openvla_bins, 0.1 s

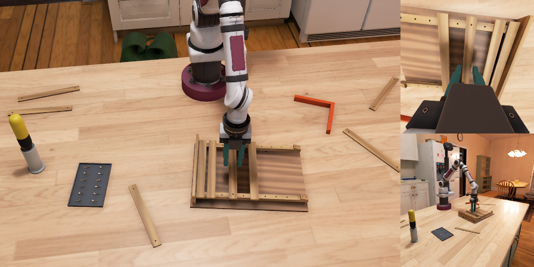R 91 79 1203, 0 68 74, -100 -3 3, 27. Camera 995, 0 -68 -74

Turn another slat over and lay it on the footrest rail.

128 126 126 128 128 128 85
